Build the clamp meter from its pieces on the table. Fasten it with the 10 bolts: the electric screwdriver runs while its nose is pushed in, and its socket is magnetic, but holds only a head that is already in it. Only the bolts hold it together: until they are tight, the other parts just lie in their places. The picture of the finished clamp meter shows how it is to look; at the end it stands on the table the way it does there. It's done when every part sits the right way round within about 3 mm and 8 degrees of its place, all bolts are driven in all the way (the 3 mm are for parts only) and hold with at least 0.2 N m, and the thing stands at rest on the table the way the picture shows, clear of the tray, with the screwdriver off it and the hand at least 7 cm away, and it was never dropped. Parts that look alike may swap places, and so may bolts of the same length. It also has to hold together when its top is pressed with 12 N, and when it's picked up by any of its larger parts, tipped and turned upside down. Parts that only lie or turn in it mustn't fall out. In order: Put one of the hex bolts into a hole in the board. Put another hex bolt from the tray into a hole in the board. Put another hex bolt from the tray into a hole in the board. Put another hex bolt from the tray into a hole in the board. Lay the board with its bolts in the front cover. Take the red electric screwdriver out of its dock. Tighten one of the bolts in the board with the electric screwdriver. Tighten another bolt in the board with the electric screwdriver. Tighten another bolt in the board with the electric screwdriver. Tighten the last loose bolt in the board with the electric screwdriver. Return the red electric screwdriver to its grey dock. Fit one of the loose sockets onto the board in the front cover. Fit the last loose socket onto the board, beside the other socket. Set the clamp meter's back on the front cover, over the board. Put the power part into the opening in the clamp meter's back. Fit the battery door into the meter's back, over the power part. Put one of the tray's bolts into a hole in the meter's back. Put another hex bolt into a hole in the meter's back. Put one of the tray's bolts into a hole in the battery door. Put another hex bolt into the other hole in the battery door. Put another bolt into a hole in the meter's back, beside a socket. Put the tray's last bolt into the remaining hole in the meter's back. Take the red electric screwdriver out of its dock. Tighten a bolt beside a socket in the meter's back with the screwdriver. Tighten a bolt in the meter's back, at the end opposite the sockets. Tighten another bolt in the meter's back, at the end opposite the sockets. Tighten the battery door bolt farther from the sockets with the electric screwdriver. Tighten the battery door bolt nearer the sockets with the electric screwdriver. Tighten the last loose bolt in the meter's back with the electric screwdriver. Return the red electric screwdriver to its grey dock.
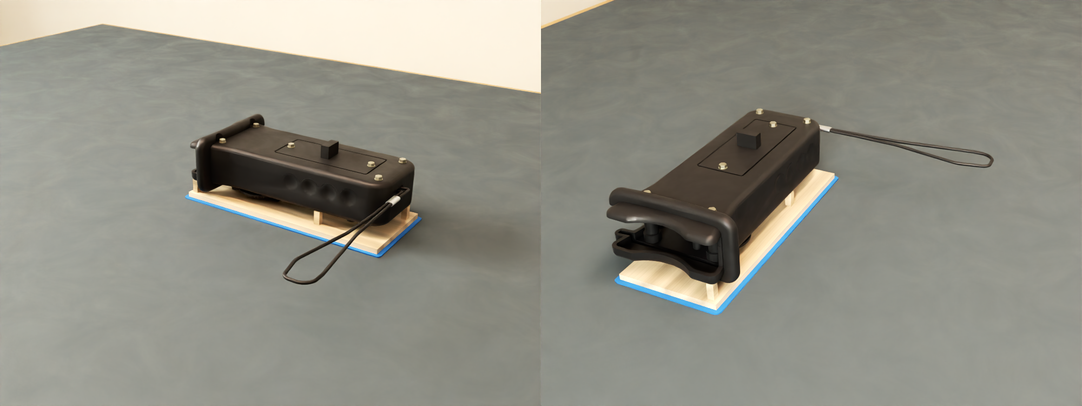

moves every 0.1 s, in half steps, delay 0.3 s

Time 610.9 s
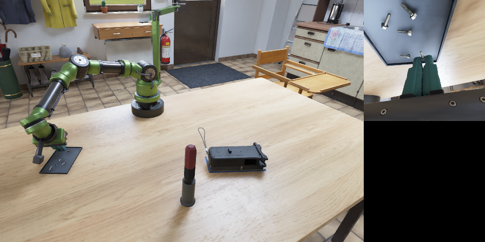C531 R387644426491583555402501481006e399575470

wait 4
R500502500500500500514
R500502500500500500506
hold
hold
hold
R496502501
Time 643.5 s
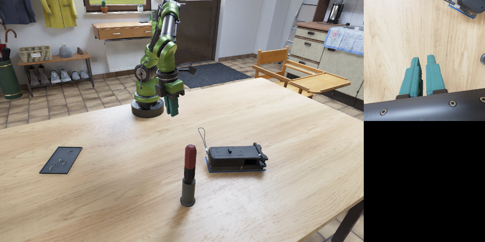C531 R492601427510599508566499425012e486524498

R409470537493462505500
R404474531493460505500
R402486519491454506500
R401500503489448506500e411518528
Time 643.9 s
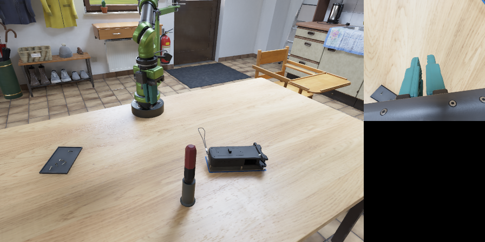C531 R472594436504600505584499446012e463517508

R409516486488446504500
R420530470488444502500
R427540459488444500500e447520482
R430546452488444500500
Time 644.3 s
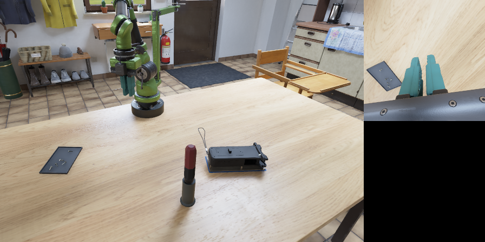C531 R449592440501600497599499484012e434520517

R433550450486444498500
R433550450485444496500
R435548458487444496500
R438546465489444494500
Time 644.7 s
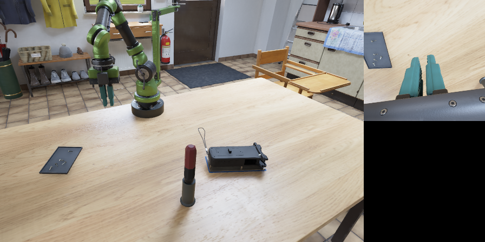C531 R434600432504599490598498522012e424524513

R441546471489446494500
R443548474489446492500
R443546474491444491500
R443544474493444491500
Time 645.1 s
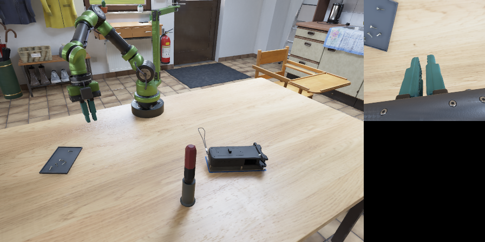C531 R420611423514598485579498561012e407537507

R444542476494444489500
R442542481494444489500
R445542482494446489500
R449544484496450490500
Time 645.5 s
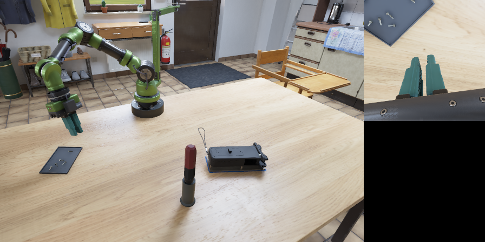C531 R406623417529595488542498591012e393556499

R464548489499464494500
R481552493499480496500
R491548495
R496538499
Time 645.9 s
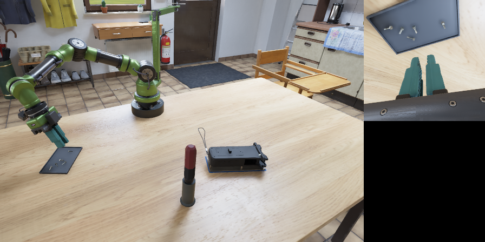C531 R396631413540592498508499600012e391566489

R498520500
hold
hold
hold
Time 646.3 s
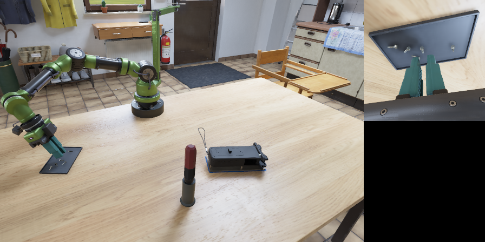C531 R393641412542591501499499600012e390573485

hold
hold
hold
R500500500500498500500
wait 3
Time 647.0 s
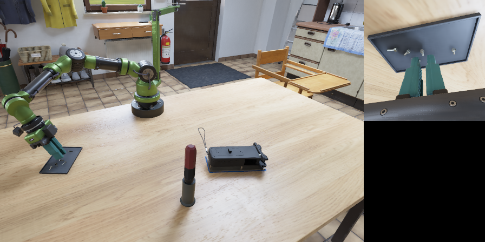C531 R393642412541591501500499600012e390573485

hold
R500502500500502500500
R500512500500504500500
R502520500500506500500
R502518500500506500500
R500514500
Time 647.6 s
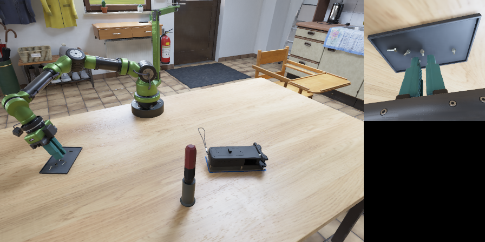C531 R393642412541591501499499600012e390573485

hold
hold
R500502500500500500488
hold
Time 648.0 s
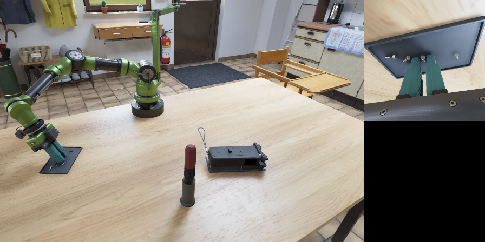C531 R393646412541591500503499600012e389575486

hold
hold
hold
hold
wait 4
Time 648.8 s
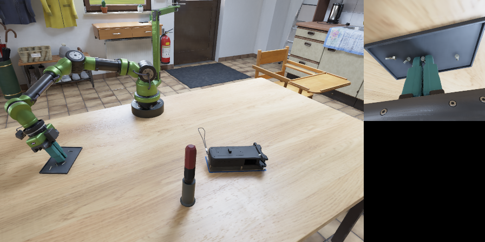C531 R393646412541591499503499600006e389575486

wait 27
R500498502
R500486500
R498474500500504500500
R498474500500512500500
R494482503500524500500
R491490506500538500500
R489494508500548498500
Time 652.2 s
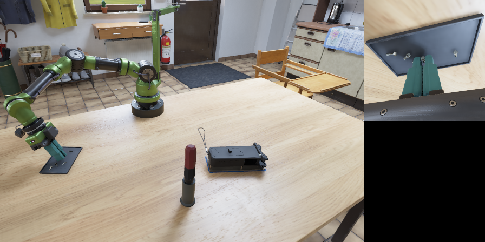C531 R393643412541591499504499600006e390574486

R487496508500554498500
R487498508500552500500
R491500507500542500500
R493506505500530500500
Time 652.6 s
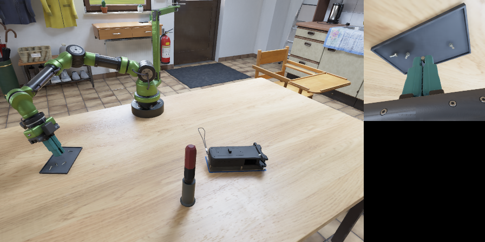C531 R391640413540591488530499595006e387571494

R496516503500516500500
R498524502
R500524500
R500518500
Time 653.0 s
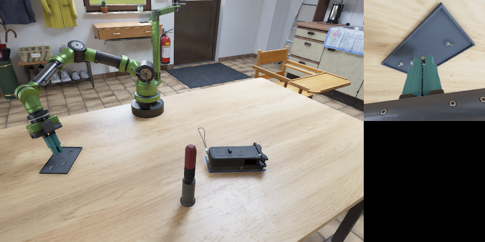C531 R389641415534591476559499580006e386569502

R500512500
R500508500
hold
hold
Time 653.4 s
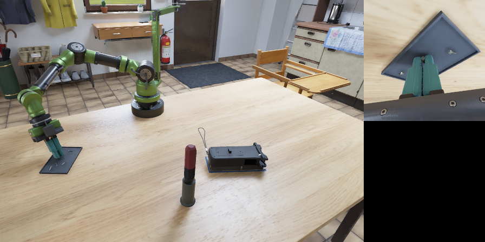C531 R389646415534591475561499579006e385572503

hold
hold
hold
R500504500500500500514
R500504500500500500506
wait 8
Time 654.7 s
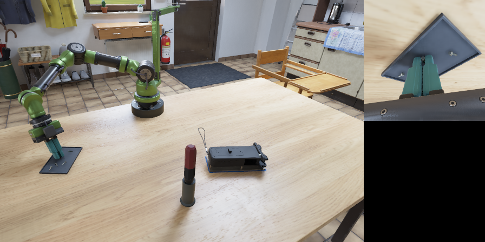C531 R389646415533591475561499579006e385572503

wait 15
R498496500
R498482498498500498500
R498474498492500489500
R500480500482500478500e490522526
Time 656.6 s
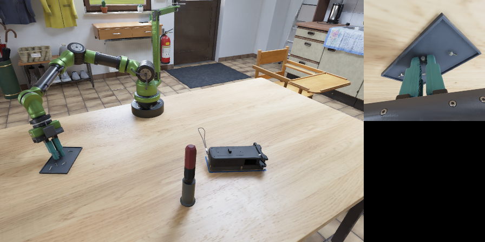C531 R389646415533591475561499579012e385571503

R500486502475498468500e487532532
R498486502472498464500e489536530
R497488505475500468500e491532522
R498490502480500475500e494522513
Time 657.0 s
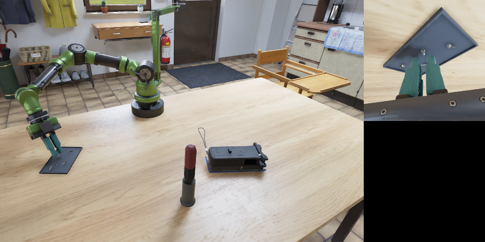C531 R389642415544584467561499579012e384573506

R500494500487500484500
hold
hold
hold
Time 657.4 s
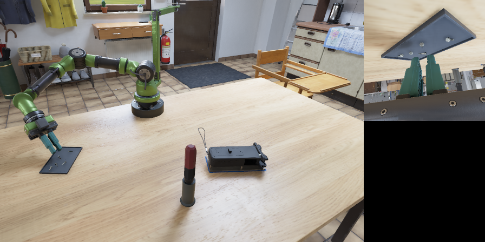C531 R388639415561565454560500580012e382579511

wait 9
R500504500e501496496
R500516502e503494491
R500526502e502496490
R502526500
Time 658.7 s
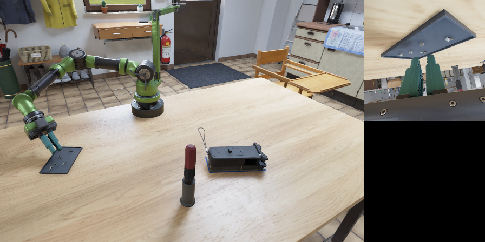C531 R388639416561564454560499580012e382581511

R502518498e501502492
hold
hold
R500500500500500500488
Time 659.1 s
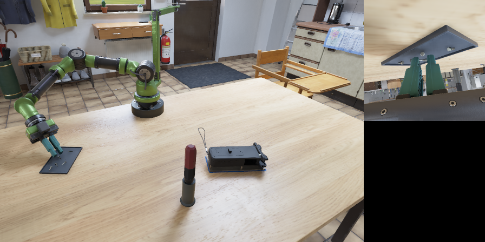C531 R389644416561564454560499580012e382580509

hold
hold
hold
hold
hold
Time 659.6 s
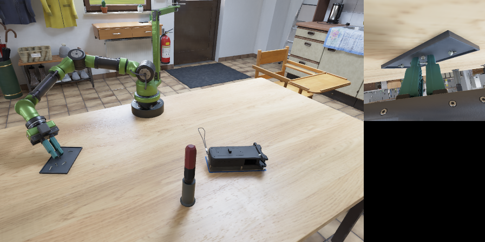C531 R389645416561564454560499580012e382580509

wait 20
R500494500
R502478502502500500500
R511464504509500503500
R526456510521500505500
R543452516534500509500
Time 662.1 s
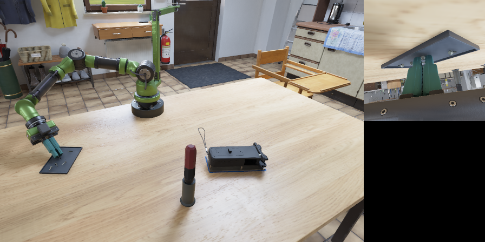C531 R389644416561564454560499580006e382580509

R558452521543500514500
R567450526547502517500
R569450528548506519500
R571448527546510521500
